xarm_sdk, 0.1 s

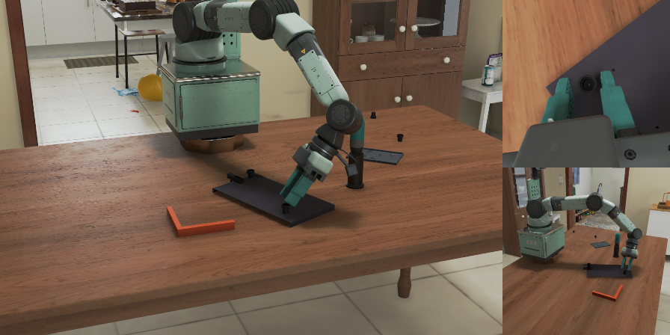R 589 26 54, -3 -59 -81, -100 8 -2, 30. Camera 1975 -530 685, -89 30 -35, 32 95 -1
arm.set_servo_cartesian([589.2, 26.1, 53.5, -178.7, -36.0, -95.2])
arm.set_gripper_position(275)

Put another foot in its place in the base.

arm.set_servo_cartesian([589.2, 55.2, 86.5, -178.7, -33.1, -92.6])
